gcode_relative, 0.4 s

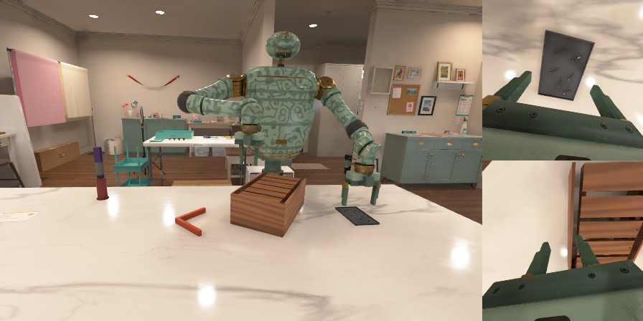R 399 -201 187, 0 0 -100, 34 94 0, 48. L 536 213 61, -1 0 -100, -2 100 0, 110. Base. Camera 1358 -336 417, -97 11 -23, 10 99 2

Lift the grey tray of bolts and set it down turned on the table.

T2 G91 G1 X-2.4 Y-0.3 Z-35.7
